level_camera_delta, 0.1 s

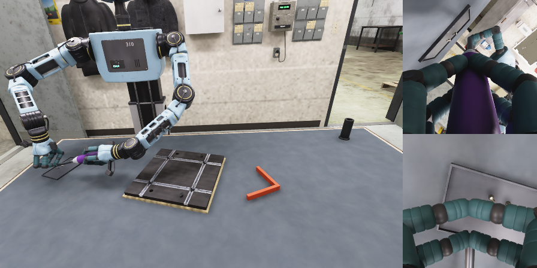R -669 515 745, -3 100 -1, 7 1 100, 0, tips 19 -6 108, 19 5 107, -19 5 108, -19 -5 108. L -492 465 728, -96 23 12, -26 -73 -64, 0, tips 21 6 128, 19 -10 129, -19 -11 130, -19 13 130. Base. Camera 548, -2 46 89, 100 5 0

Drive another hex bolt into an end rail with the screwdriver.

R502499500t500506495i500492493m500490492r500510492 L500499500500500500499t498490496i500519490m500522488r500477488 B500500500
